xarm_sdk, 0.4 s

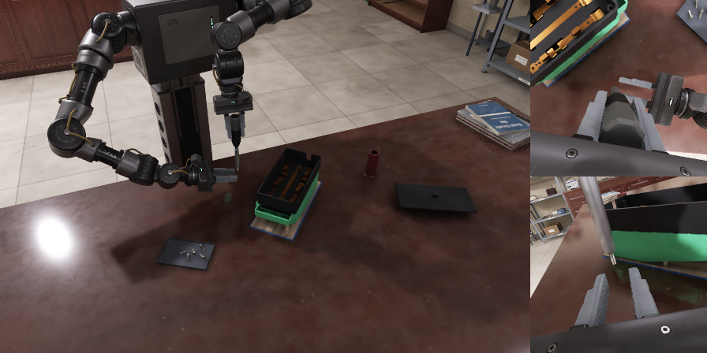R 499 -54 76, 26 95 -20, 96 -26 -1, 26. L 508 -36 241, 23 -6 -97, -26 -97 0, 29. Base. Camera 1432 -485 922, -66 39 -64, 51 86 0
right.set_servo_cartesian([499.4, -54.1, 76.0, -177.1, -78.3, 71.9])
right.set_gripper_position(198)
left.set_servo_cartesian([507.8, -35.9, 241.0, 179.8, -13.8, -15.1])
left.set_gripper_position(225)
base.move(0.0, 0.0, 0.0)

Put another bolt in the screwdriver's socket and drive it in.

right.set_servo_cartesian([530.0, -109.2, 74.4, -150.8, -60.6, 41.9])
right.set_gripper_position(322)
left.set_servo_cartesian([520.9, -0.7, 251.8, 179.8, -16.2, -14.6])
left.set_gripper_position(0)
